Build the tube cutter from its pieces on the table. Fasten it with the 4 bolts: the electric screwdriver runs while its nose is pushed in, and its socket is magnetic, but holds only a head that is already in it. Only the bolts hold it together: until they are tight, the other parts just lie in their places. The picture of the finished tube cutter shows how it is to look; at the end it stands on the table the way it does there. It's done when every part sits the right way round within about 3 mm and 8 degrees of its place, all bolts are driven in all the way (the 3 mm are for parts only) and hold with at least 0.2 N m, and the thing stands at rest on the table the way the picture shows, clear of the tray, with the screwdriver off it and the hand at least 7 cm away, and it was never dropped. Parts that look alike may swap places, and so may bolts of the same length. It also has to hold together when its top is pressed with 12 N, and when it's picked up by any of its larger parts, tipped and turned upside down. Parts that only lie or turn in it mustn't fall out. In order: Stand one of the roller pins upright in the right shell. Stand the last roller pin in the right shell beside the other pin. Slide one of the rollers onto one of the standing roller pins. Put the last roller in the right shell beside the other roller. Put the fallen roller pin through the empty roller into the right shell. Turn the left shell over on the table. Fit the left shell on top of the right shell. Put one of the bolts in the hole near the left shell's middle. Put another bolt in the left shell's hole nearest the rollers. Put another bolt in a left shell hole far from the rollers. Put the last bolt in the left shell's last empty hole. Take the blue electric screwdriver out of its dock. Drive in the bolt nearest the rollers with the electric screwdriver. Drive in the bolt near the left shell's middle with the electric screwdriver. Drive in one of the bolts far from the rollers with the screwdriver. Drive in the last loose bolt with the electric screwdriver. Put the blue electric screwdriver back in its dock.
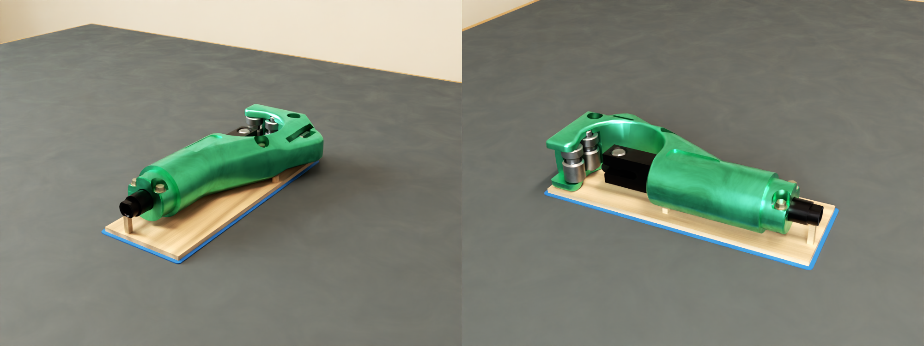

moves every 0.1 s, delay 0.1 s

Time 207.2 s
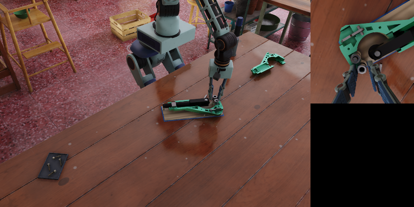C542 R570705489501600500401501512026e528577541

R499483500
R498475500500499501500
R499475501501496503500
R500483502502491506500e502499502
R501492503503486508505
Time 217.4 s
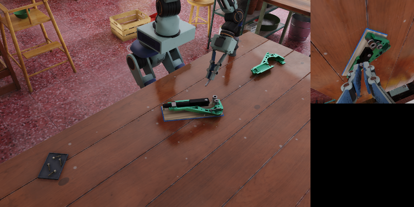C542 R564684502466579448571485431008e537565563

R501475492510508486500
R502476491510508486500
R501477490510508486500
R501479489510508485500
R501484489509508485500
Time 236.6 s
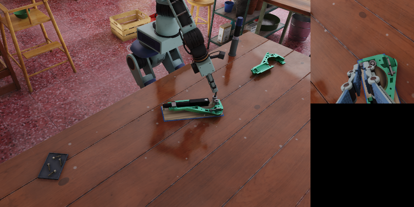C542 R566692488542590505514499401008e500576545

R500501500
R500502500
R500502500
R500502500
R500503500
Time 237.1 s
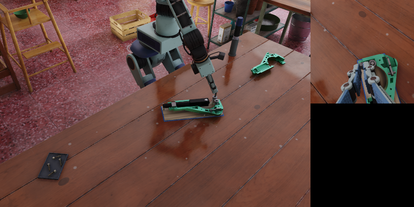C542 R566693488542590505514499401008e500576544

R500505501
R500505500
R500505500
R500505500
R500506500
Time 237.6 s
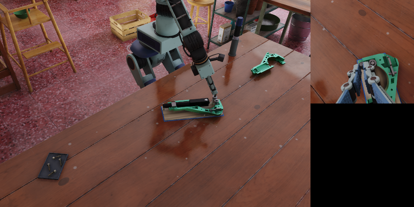C542 R566695488542590505514499401008e500577543

R500506500
R500505500
R500505500
R500505500
R500505500
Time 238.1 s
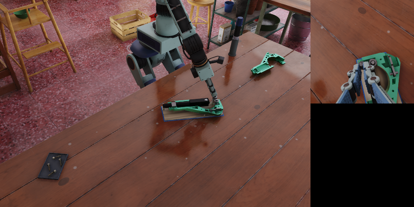C542 R566699488542590505514499401008e500579541

R500505500
R500505500
R500504500
hold
hold
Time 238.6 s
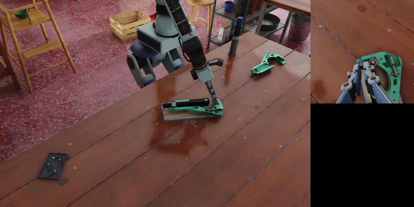C542 R566701488542590505514499401008e500580540

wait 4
R500500500500500500514
R500500500500500500505
hold
hold
hold
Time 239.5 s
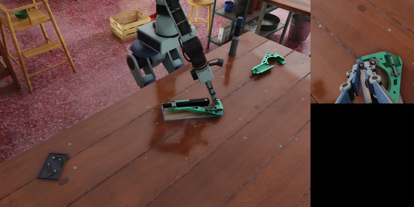C542 R566701488542590505514499401013e500580540

hold
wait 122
R499497500
R498490499
R497482499501501500500
R496476500502503500500
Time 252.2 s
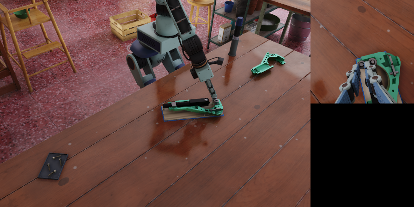C542 R566698487542590505514499401013e499579541

R498475503503506501500
R503480506506511502500
R508486509508515503540
R512490511509517503540
R514492514509517503540
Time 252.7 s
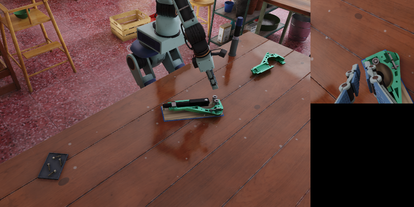C542 R567688490540591506494509401020e503572548

R515493514508516503540
R516494514508516503534
R517494516509517503500
R517495516509517503500
R519496516509516503500
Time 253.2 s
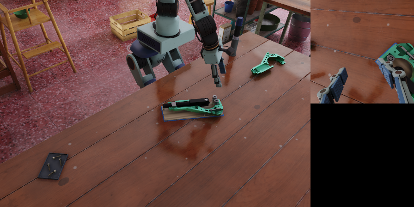C542 R577684499537592509460524412075e514567555

R520497517508516503500
R521497518508516503500
R521498518509516503500
R521499517509517503500
R521500516508517503500
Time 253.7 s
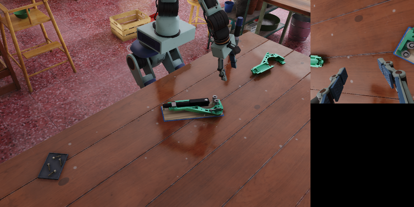C542 R587683508535593512436533430076e520565557

R521499518508517503500
R520500517509516503500
R520500517509516503500
R521501517509516503500
R522501518508517503500
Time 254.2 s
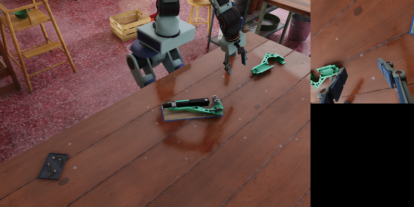C542 R599683518533593516415537463076e528565559

R523501518508517503500
R523501518508516503500
R522502517508516503500
R522503518509517502500
R521503518509517502500
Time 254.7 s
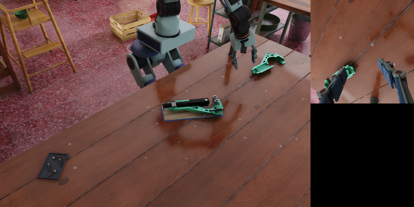C542 R610684527534592520407535494076e534566560

R520503517508517503500
R521504517508516503500
R520505516508516503500
R519505515508517503500
R520504516508517502500
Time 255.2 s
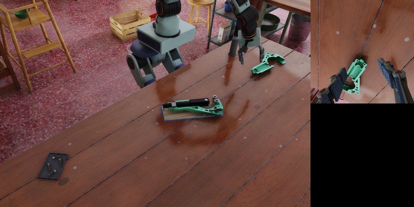C542 R622686537535591523409527532076e542567561

R521505517509517502500
R519506515509516503500
R518507514508516503500
R517507514508516502500
R516508513508516502500
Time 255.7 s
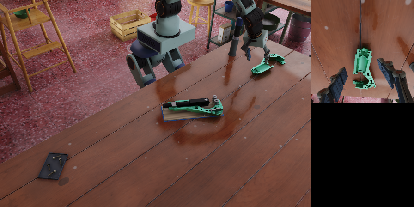C542 R632689544538589526421516559076e547569561

R515508511507515503500
R513507509506513502500
R510508509506511502500
R508510508505510502500
R508511506504508501500
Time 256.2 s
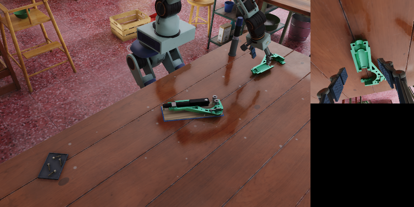C542 R639693550540587527438504578076e553572561

R506511504503506501500
R503509502
R502506501
hold
R500501500
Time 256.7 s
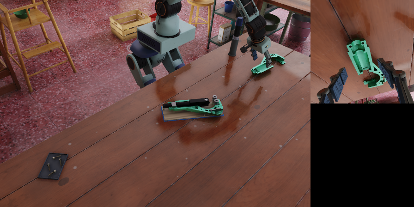C542 R641698552541587527444501583076e556575559

hold
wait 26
R501501500500500500492
R502505501
R502510502
R503514503500500499500
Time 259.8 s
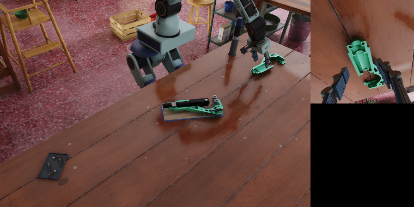C542 R642700552541587527444501583067e557576559

R503515503e503509489
R503514502
R502511502
R502508502
R501505501
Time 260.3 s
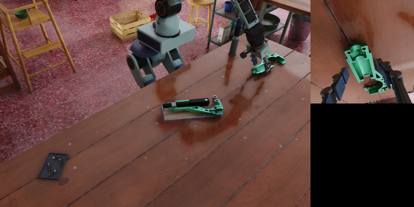C542 R643707553542587527444501583068e559579555

hold
hold
R500500500500501500460
R500500500500501500460
R500500500500500500460
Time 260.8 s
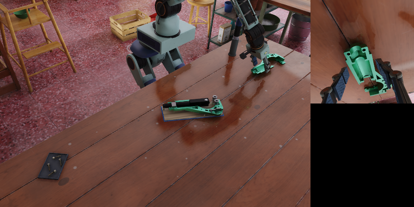C542 R643708553542587527444501583065e560580554

R500500500500500500460
R500500500500500500490
R500500500500500500490
R500500500500500500490
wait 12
R501498500
R501494501
R502488502499500501500
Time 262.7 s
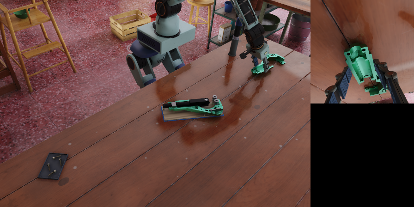C542 R643707553542587527444501583055e560579555

R504483503499500502500
R506477504499500503500
R509472506498500503500
R512468508498500503500
R516467510498500504500
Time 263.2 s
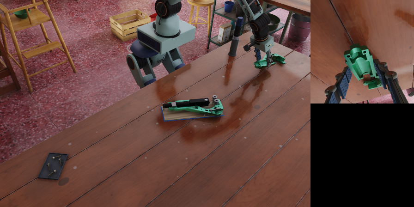C542 R646698555538589524444501583055e560575564

R520466513497500504500
R524466517497500504500
R527469520497500504500
R530472522498500504500
R531478522498500504500
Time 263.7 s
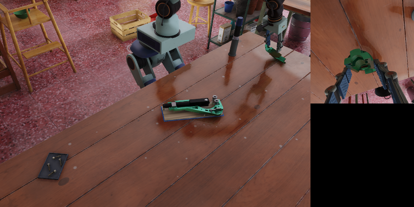C542 R656680562530594519444501583055e564571577

R532482522497500504500
R529485520497500504500
R526486517498500503500
R520486512498500502500
R514484507498500502500
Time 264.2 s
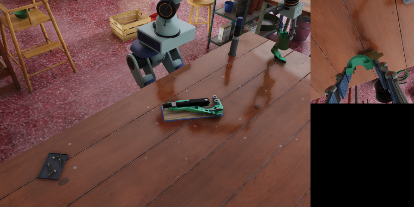C542 R672669573521597513444500583055e576578585

R508484503498500502500
R502487497
R496489492500499500500
R491491486500497500500
R487493481500495501500
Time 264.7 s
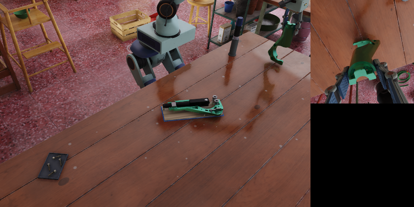C542 R675663572518598511443501582055e577579586

R484494475500492501500
R481496472500489501500
R478498469500487500500
R476498467501486500500
R475497465501485501500
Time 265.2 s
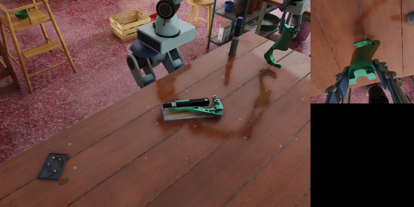C542 R665661559516598513430501572055e573577579

R476497465500484501500
R477498467500483500500
R476498466500483500500
R476498465500484500500
R477498466500484501500
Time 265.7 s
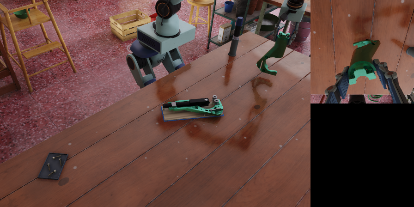C542 R652660540511598518412501547055e569578569

R477498466500484501500
R477498466500484500500
R476499466500484500500
R476499466500485500500
R479499468500487500500
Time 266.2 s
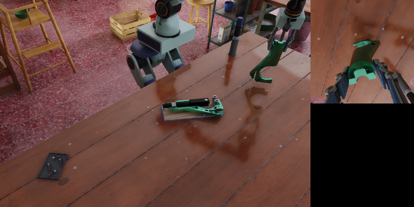C542 R639660521504598521402501518055e566582559

R480500471500488500500
R482500475499490501500
R484501478499492501500
R487501481500494500500
R488503484500496500500
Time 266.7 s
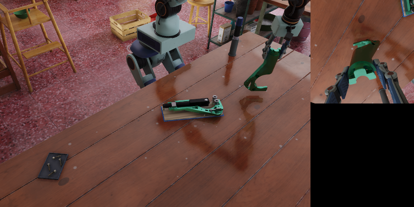C542 R629661505500598521400501496055e564587549

R491505488500497500500
R494506492
R497506496
R499504499499500501500
hold
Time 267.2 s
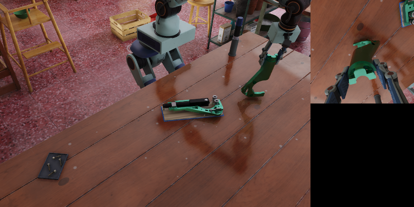C542 R625664500499598521400501493055e564589547

hold
hold
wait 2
R500500501
R499501501
R499502500
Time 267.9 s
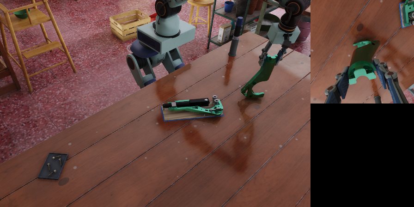C542 R625665501499598520400501493055e564588548

R499502500
R500503500
R500502500
R500503500
R500499500
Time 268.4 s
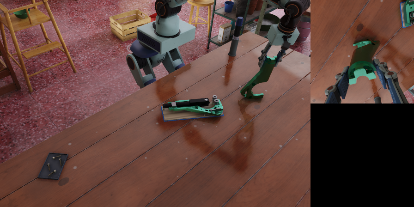C542 R625666501499598520400500493055e564589547

hold
hold
hold
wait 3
R499498503
R499498508
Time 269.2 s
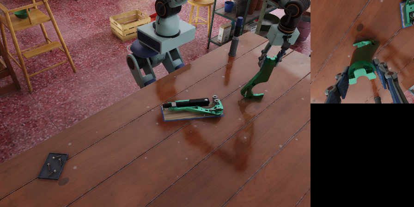C542 R625666501499598520400500493055e564588548

R499498514499500500500
R499498519497500500500
R498498525497500500500
R498498530497500500500
R498500535496500500500
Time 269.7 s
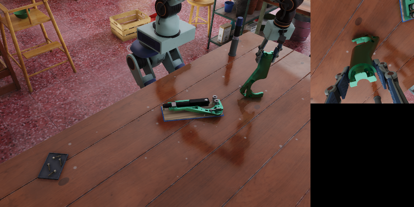C542 R624666512500599516400501493055e560578557

R498504539495500500500
R498508540495500501500
R497511538496500501500
R496515537496500500500
R495518536496500500500
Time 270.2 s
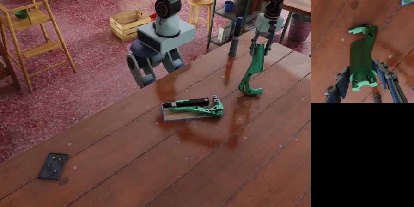C542 R623672533500600505400501492055e554568572

R496522536496500500500
R497526535496500501500
R497529532496500501500
R498531527496500500500
R499532523496500500500
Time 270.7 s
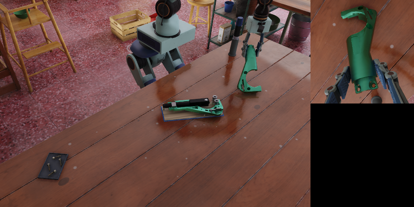C542 R621687551501600496400500492055e555565580

R499533520496500500500
R499533516496500500500
R499530512496500500500
R500526509497500500500
R500522506498500500500
